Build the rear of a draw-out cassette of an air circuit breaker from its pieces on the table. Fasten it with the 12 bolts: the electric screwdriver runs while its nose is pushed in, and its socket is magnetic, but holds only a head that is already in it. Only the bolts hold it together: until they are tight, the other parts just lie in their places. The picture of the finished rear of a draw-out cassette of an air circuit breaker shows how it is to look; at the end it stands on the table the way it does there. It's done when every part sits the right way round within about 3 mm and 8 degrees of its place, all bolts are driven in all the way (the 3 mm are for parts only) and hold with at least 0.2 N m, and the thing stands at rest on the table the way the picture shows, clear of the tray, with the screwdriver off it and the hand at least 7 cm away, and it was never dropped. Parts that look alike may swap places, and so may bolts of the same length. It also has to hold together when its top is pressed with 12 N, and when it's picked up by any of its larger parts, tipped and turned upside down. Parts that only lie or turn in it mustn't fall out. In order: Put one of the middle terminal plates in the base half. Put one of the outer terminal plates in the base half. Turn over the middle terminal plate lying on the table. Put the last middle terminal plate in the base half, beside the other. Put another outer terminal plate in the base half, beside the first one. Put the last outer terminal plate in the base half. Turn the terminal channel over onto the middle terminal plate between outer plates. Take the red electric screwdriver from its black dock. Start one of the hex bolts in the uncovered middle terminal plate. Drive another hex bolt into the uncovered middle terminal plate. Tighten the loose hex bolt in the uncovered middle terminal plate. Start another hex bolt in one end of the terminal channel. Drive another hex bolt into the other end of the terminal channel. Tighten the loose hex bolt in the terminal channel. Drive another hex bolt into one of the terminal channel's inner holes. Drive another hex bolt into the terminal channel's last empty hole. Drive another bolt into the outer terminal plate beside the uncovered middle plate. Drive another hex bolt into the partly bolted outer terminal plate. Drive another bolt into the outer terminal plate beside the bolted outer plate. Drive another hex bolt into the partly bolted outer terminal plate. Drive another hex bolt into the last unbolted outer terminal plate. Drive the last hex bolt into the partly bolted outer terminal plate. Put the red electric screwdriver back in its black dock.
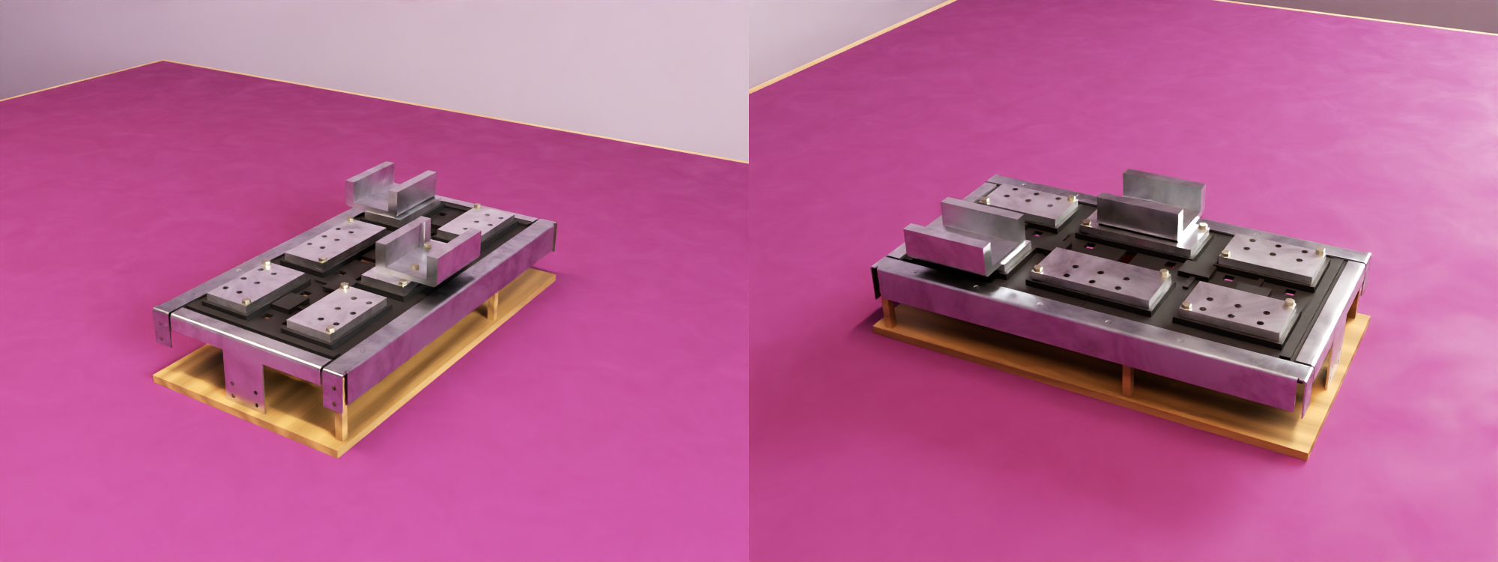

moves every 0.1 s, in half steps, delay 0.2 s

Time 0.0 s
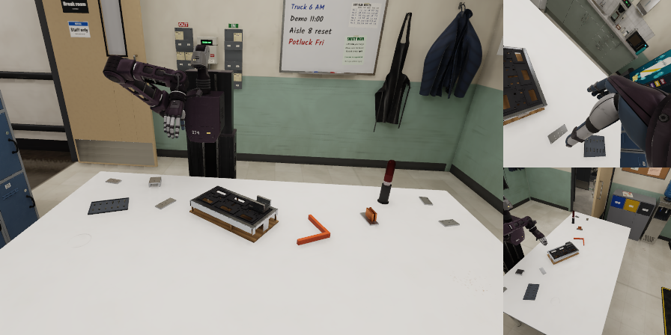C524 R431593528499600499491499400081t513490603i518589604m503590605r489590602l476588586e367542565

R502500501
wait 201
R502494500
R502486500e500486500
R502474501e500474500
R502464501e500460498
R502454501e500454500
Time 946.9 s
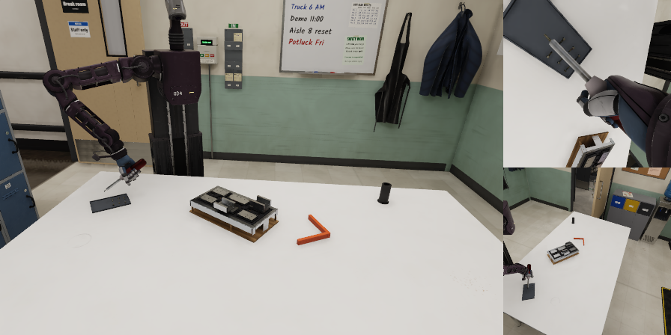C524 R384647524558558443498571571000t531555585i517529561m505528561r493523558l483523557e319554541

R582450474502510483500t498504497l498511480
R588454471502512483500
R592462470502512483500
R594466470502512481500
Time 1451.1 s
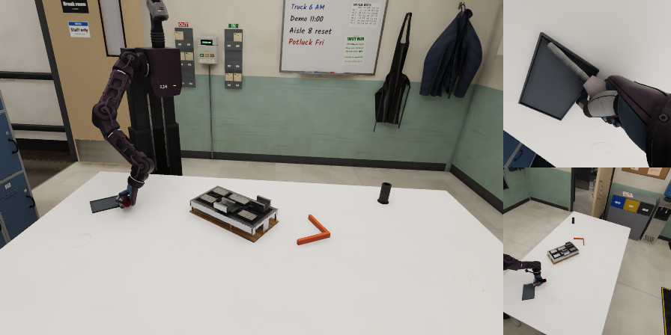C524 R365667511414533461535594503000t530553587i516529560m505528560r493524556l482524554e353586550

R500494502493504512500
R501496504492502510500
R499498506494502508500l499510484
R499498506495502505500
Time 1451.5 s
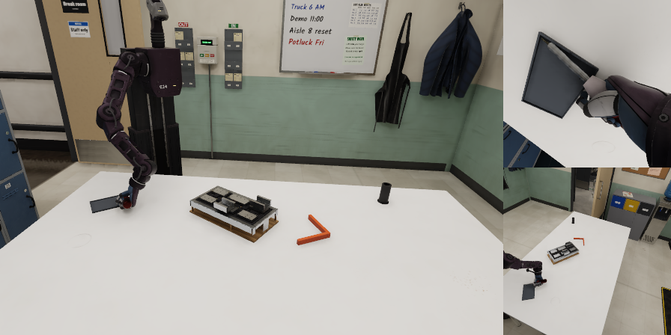C524 R365667511411527463529596502000t530553587i516529560m505528560r492524556l482524554e357587550

R499498504495502503500
R502498500
R502498500495502505500
R502496500494504510500
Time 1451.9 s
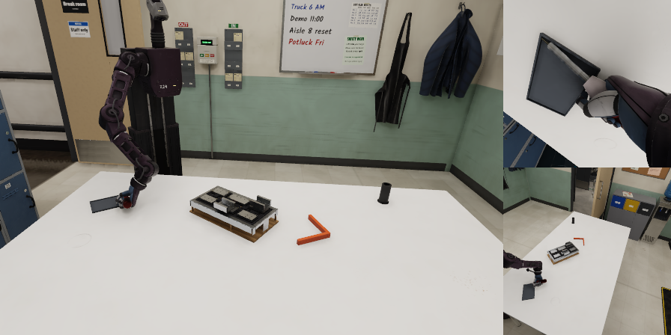C524 R365667512410522463524597499000t530553587i516529560m505528560r492524556l482524554e359588551

R502496501493504512500r499511489
R501498504492502510500
R499498506494502508500
R499498506493502506500
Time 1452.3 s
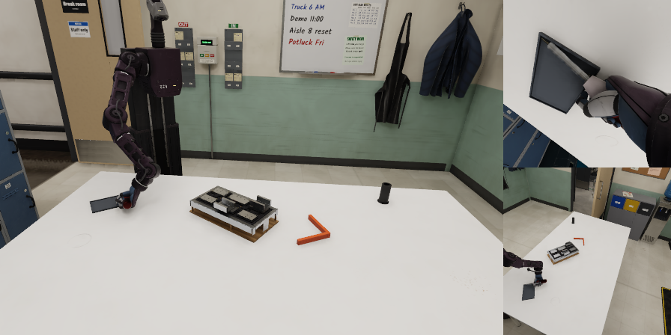C524 R365666511408516465518598497000t530553587i516529560m505528560r492524556l482524554e363589552

R499498504493502506500
R499498504493502506500
R499498504493502504500
hold
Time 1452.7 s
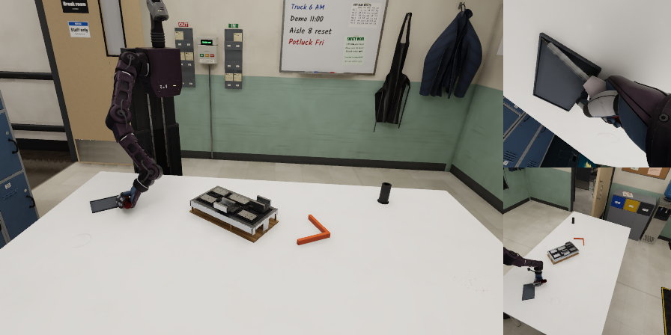C524 R365666512407510465513599495000t530553587i516529560m505527560r493524556l482524554e366589552

Rl500510483
hold
hold
Re510496498
Re510496498
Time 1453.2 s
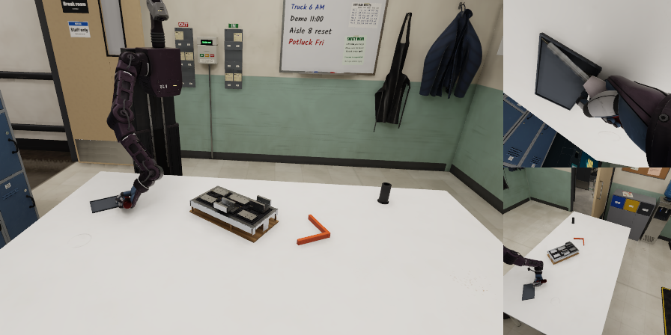C524 R365665512406508466511599493000t530553587i516529560m505527560r493524556l482524554e368589552

Rr499512490e508496498
hold
hold
hold
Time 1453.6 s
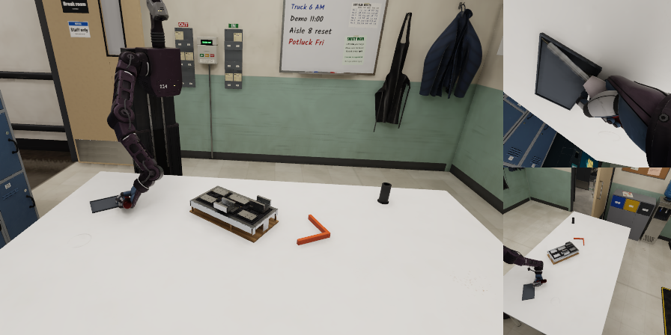C524 R365665512406508466511599493000t530553587i516529560m505527560r493524556l482524554e368588552

hold
Rr499511489
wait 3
R501496504
R500492502
R502484500m500511491e501484487
R503476497e506474480
R505472497
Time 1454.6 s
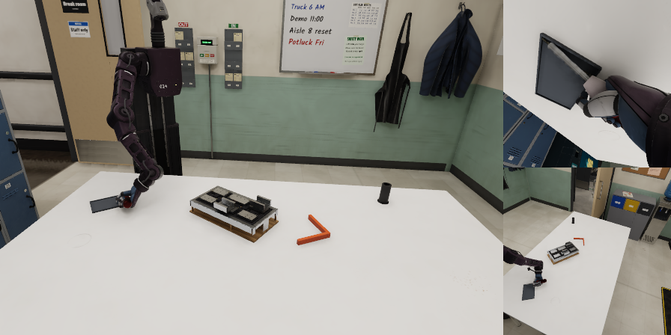C524 R365665512406508466511599493000t530553587i516529560m505528560r493524556l482524554e368587551

R503474497e500474482
R502480500
hold
Rm500510490
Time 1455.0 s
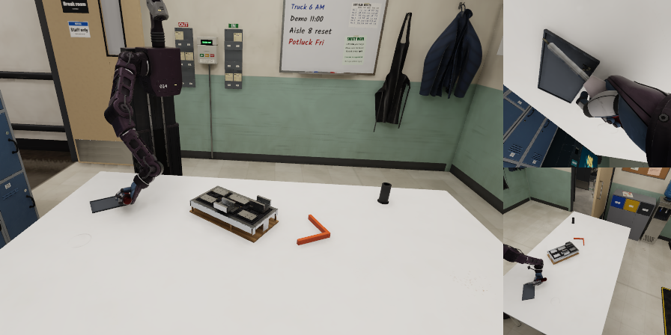C524 R365660511406507466511599492000t530553587i516529560m505528560r493524556l482524554e369582548

hold
hold
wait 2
Rr498511489
Rl500510484
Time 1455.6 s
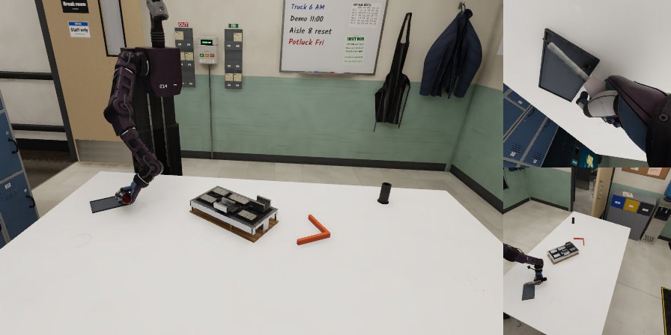C524 R365659511406507466511599492000t530553587i516529560m505528560r493524556l482524554e369581547

hold
hold
hold
Rm499510490
hold
hold
Rl499510484
hold
hold
Rr499511489
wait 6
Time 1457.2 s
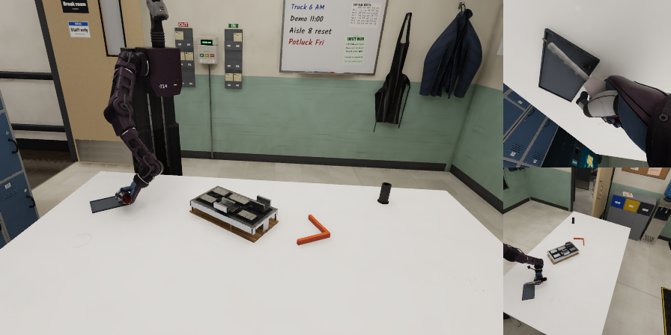C524 R365659511406507466511599492000t530553587i516529560m505528560r493524556l482524554e369581547

hold
hold
Rm500510490
Rl500511484
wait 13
Rl499510484
hold
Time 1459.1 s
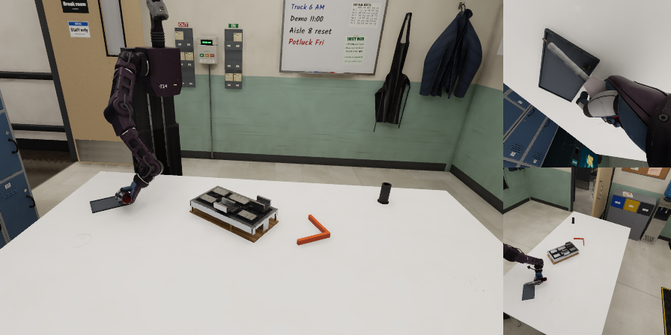C524 R365659511406507466511599492000t530553587i516529560m505528560r493524556l482524554e369581547

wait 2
R500496502500500498500
R500494502499500494500e493486489
R499492502499500488500
R499488502500502482500e475466479
R498486500498502474500
R498482500497500470500
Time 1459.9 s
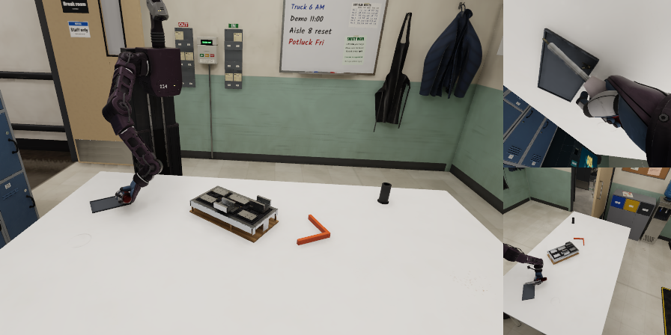C524 R365659511407510466514599491000t530553587i516529560m505528560r493524556l482524554e367579546

R498480500498500466500
R499480502497500462500
R501480504497500462500
R507478503495498462500
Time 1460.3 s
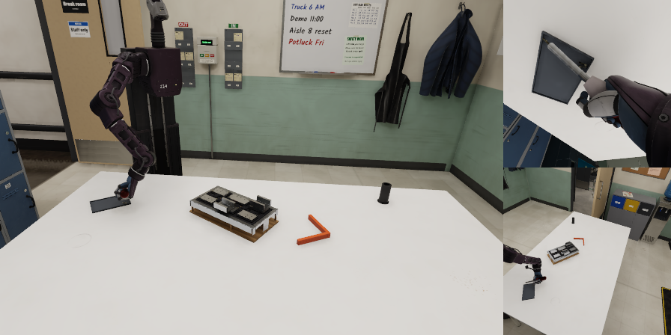C524 R365656511410528466533594490000t530553587i516529560m505528560r493524556l482524554e358571542

R520476499494492466500
R540474497493484471500
R563472495492476475500
R579470496489472480500
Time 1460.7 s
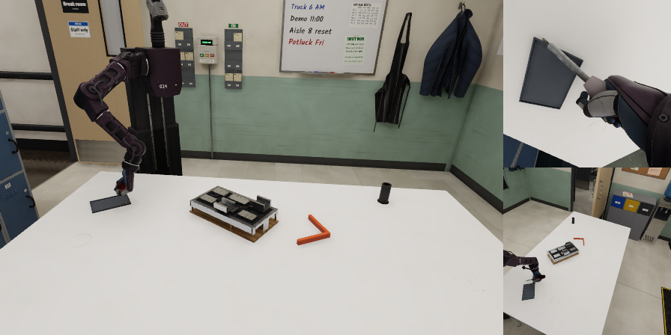C524 R367653510421548463556582488000t530553587i516529560m505528560r493524556l482524554e345564541

R588468498487468480500
R588466500487468480500
R584468501488468482500
R584468499488468482500
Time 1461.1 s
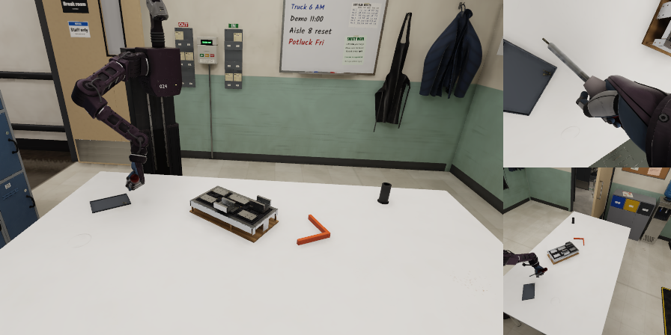C524 R383647509438556446569572495000t530553587i516529560m505528560r493524556l482524554e345562540

R585468496487468480500
R585472496487468480500
R583474497488468482500
R582474497488468482500
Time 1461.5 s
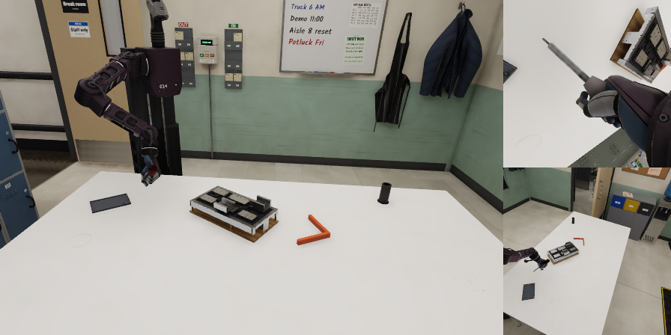C524 R401641508459557429578563505000t530553587i516529560m505528560r493524556l482524554e348561540

R582470497488468482500
R580470500488466482500
R584468499487466480500
R581470495487468480500e526498496
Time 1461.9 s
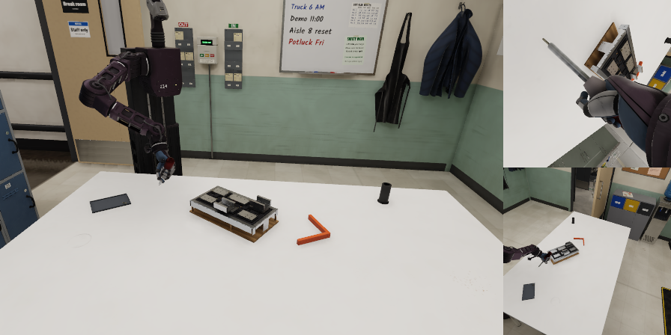C524 R418636506483554417582554518000t530553587i516529560m505528560r493524556l482524554e352562539

R582470491487468480500
R582470491488468482500
R583470493488468482500
R583470493488468482500
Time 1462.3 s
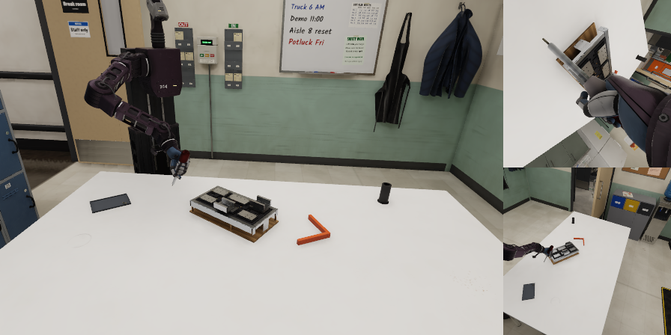C524 R436630505509546412583546532000t530553587i516529560m505528560r493524556l482524554e358562539

R580472491488468482500
R576474490490470484500
R566480493490474486500
R556486493493478487500
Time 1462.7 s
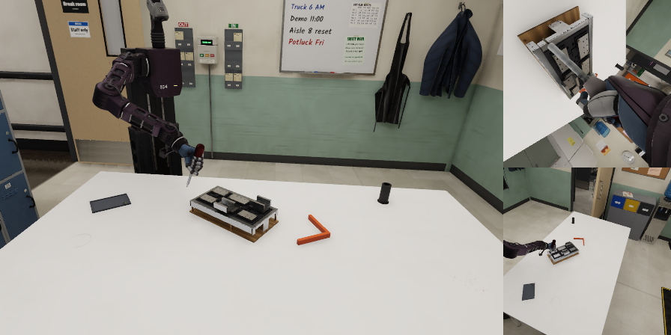C524 R453624503534536413579539547000t530553587i516529560m505528560r493524556l482524554e364564539

R540494497494484491500
R524504498497490495500i500510486
R510512500499494496500l500511485
R500518500500496498500
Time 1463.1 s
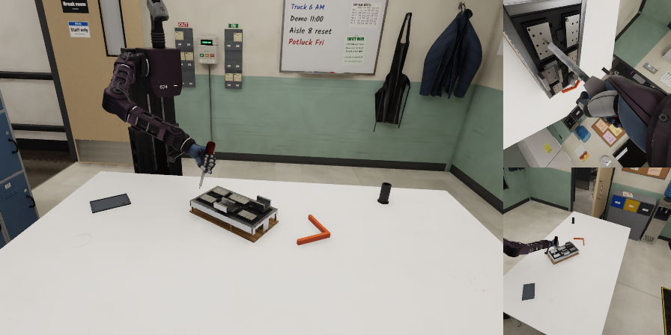C524 R466621501550527417574536556000t530553587i516529560m505528560r493524556l482524554e371568541

R494522501
R493522504
R495518503i501509486
hold
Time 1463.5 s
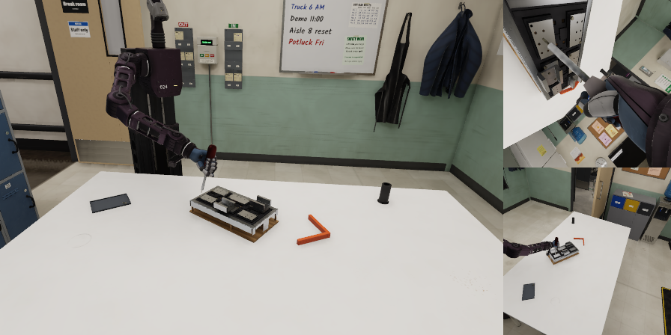C524 R467625501553525419573535558000t530553587i516529560m505528560r493524556l482524554e372573543

R499500502
hold
hold
hold
Rl499510484
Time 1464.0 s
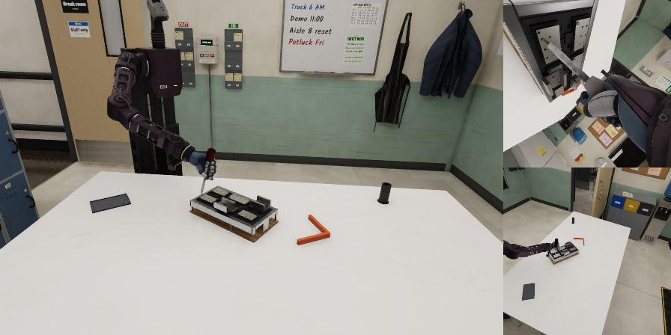C524 R466627501553525419573535558000t530553587i516529560m505528560r493524556l482524554e372575544

hold
hold
Ri502509485
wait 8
Ri501509485
hold
hold
R499502506500500502500
R500506508
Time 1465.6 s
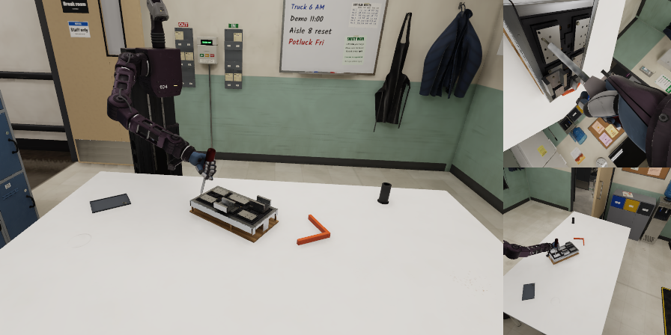C524 R466627501553525419573535558000t530553587i517529560m505528560r493524556l482524554e372575544

R500508508500498502500
R497506507m500511491
R497504505500500502500
R497502505
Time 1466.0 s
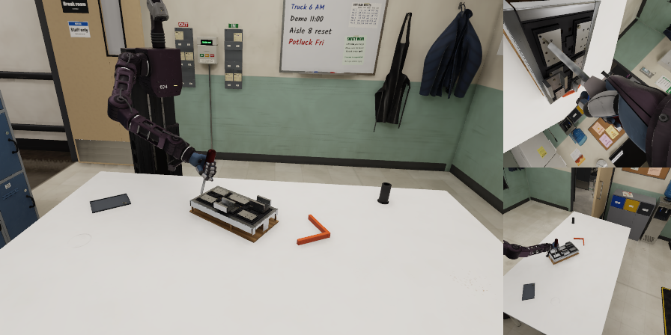C524 R466629502553526419572536559000t530553587i517529560m505528560r493524556l482524554e372576545

hold
R499500502
R499500502m500510490
hold
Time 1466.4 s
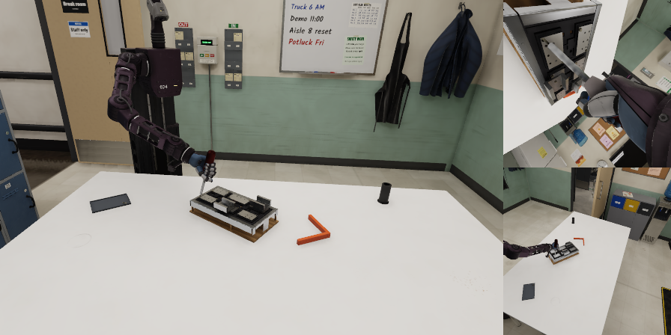C524 R465630502553526419572536559000t530553587i517529560m505528560r493524556l482524554e372576545

R499500504
R499502502
R501498504
hold
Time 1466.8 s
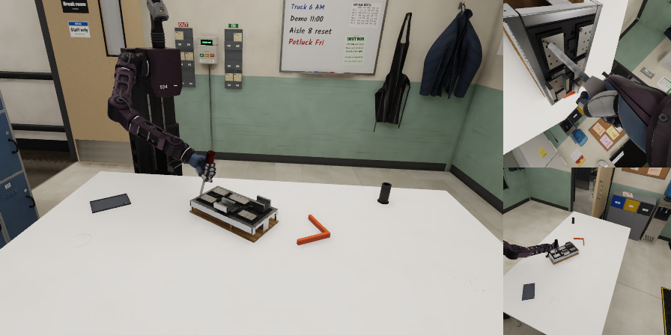C524 R465630502553526419572536559000t530553587i517529560m505528560r493524556l482524554e372577545

R500496502
hold
hold
Rm499510490
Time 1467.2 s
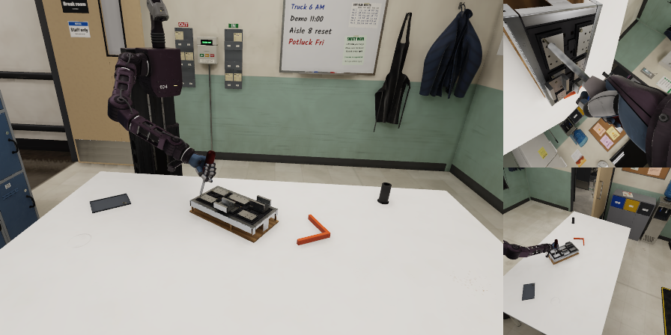C524 R465630502552526419572536559000t530553587i517529560m505528560r493524556l482524554e372576545

Rl500510483
hold
hold
hold
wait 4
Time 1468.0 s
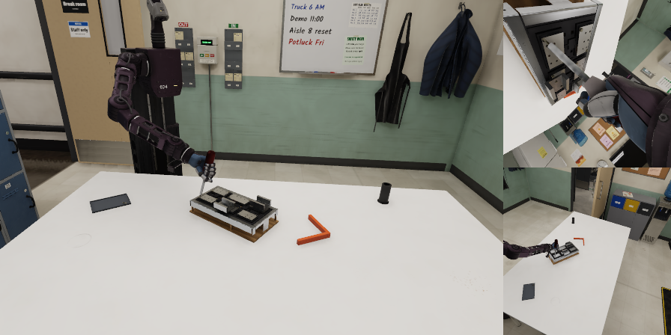C524 R465630502553526419572536559000t530553587i516529560m504528560r493524556l482524554e372577545

Ri500509485
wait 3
Ri501509485
R499498502500500500500
R499498502500500498500
R500500502
Rm500510490
R503500503
R503500503
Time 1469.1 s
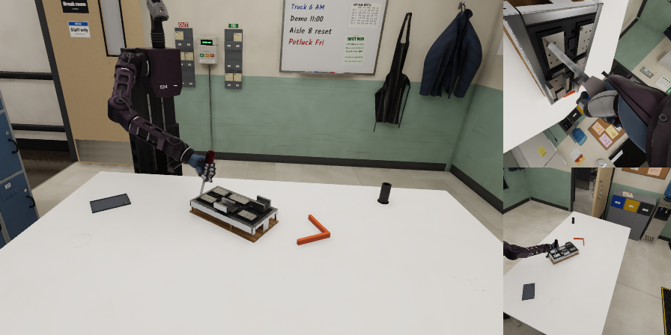C524 R465630502553525419573536558000t530553587i516529560m504528560r493524556l482524554e371577545

R505500503l500511484
hold
R503496503
R503496503
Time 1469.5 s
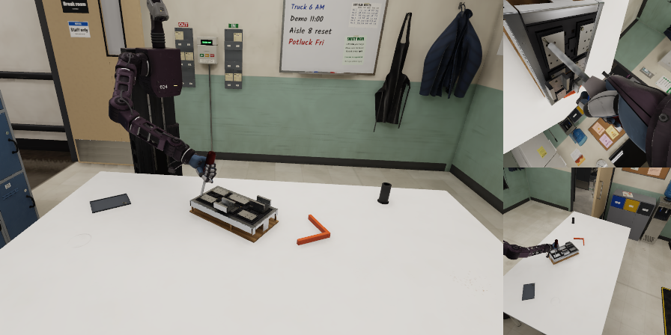C524 R466631501553525419573536559000t530553587i516529560m505528560r493524556l482524554e372578545

hold
R503496503500500498500l499510484
R495494503500500490500
R485490506500500482500
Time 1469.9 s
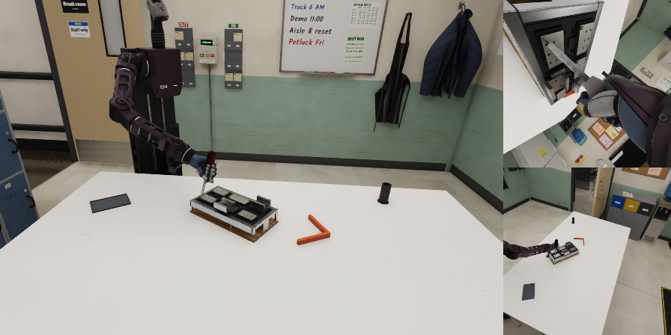C524 R466631501553525419573536559000t530553587i516529560m505528560r493524556l482524554e373578546

R476488504500500475500
R474488502500500473500
R474492502498500476500
R476494504499500478500i502509485
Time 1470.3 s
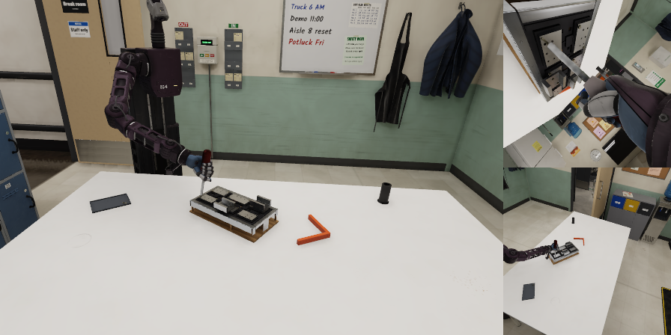C524 R463629502556519419576527559000t530553587i516529560m505527560r493524556l482524554e367584548

R484496502498502484500
R490498500500502492500
hold
R499498504
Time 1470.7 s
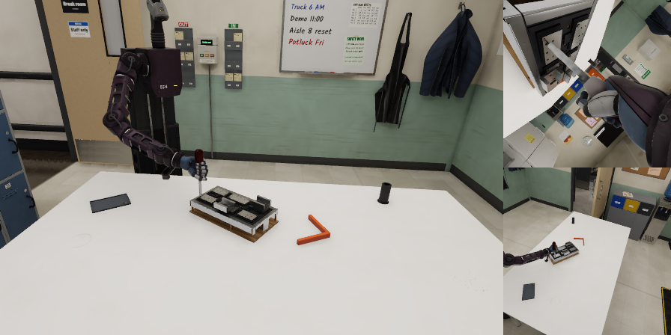C524 R459628501557511419579517558000t530553587i517529560m505527560r493524556l482524554e362594555

R501498504m500511491
hold
hold
hold
hold
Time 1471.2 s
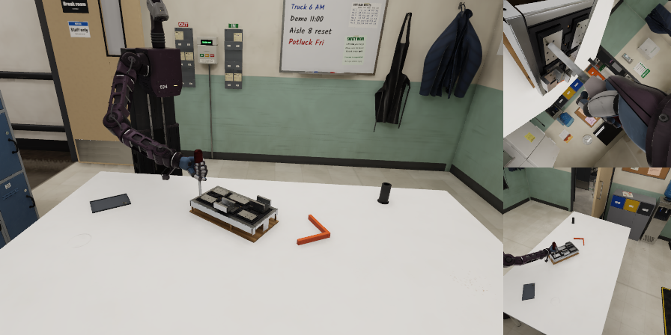C524 R458628501557511419580516558000t530553587i517529560m505528560r493524556l482524554e362595556

Ri501510486
hold
hold
hold
hold
Rm499510490
hold
Rr498511489
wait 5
R499500502
R499502502r499511489
R500502502i501509485
R503500503
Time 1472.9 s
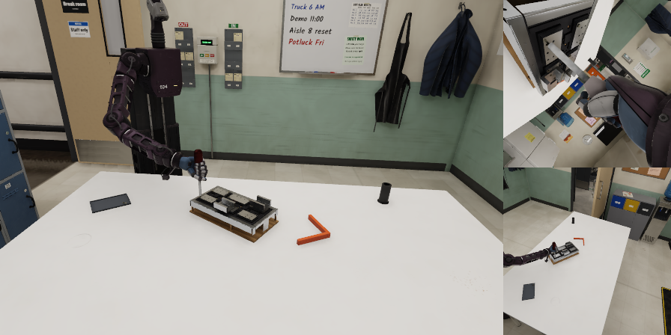C524 R458628501557511419580516558000t530553587i517529560m504528560r492524556l482524554e362595556

Rm500511490l500511484
R501498504
R499498504
R497498505
